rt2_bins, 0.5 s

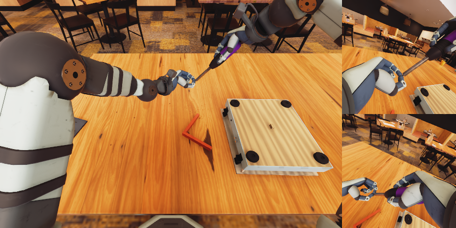R 588 -157 299, -7 49 -87, 99 -5 -11, 24, tips 13 16 105, 18 52 106, 3 54 106, -11 45 102. L 586 -93 198, 2 -94 -34, -100 -2 -1, 0, tips 14 -33 90, 16 -44 92, 5 -36 58, -8 -35 51. Base. Head 0 50. Camera 131 -2 556, 64 0 -77, 0 -100 0

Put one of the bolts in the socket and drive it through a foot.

0 128 128 128 128 128 128 225 128 128 128 128 128 128 128 128 128 128 128 128 128 129 125 127 128 128 255 128 128 128 128 128 128 128 128 128 128 128 128 128 128 128 128 128
